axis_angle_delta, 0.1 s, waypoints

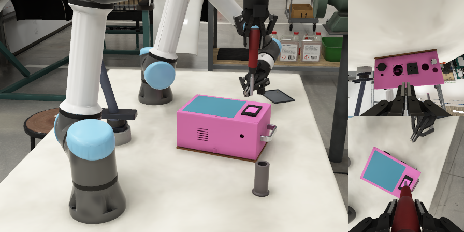R 459 8 359, 0 0 -100, 97 23 0, 37. L 452 225 119, -33 -86 -39, 91 -40 10, 2. Camera 427 -1422 690, -14 91 -38, 99 15 -2

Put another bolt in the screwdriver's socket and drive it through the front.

right position: -2.3 8.8 0.0; rotation: 0.33 -0.03 -0.94 1.6; gripper: 2.7
left position: -3.0 -4.1 1.0; rotation: -0.62 0.60 0.50 14.4; gripper: 0.0
